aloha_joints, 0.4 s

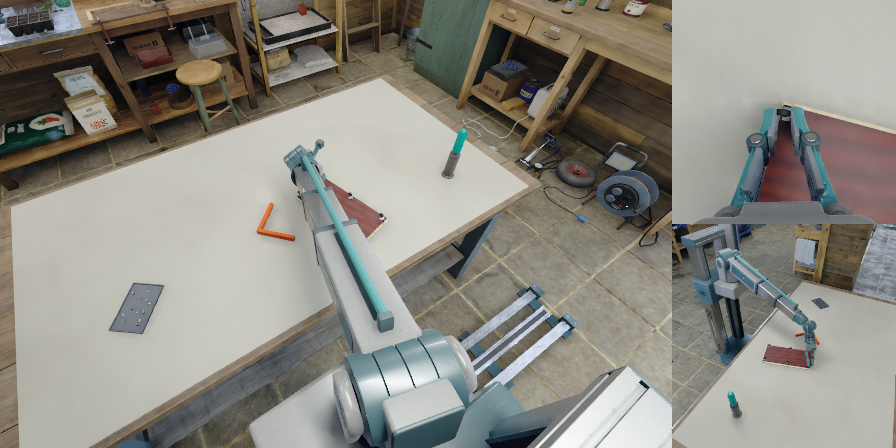R joints 15 75 137 132 -29 -51 56, 800 -297 35, 30 -49 -82, -84 -54 1, 14. Torso joints 680. Base. Camera 18 130 902, 51 -33 -79, -54 -84 0
[0.268, 1.309, 0.137, 0.132, -0.514, -0.893, 0.977, 0.15, 0.680, 0.000, 0.000, 0.000]

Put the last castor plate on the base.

[0.267, 1.315, 0.136, 0.132, -0.512, -0.898, 0.975, 0.09, 0.680, 0.000, 0.000, 0.000]
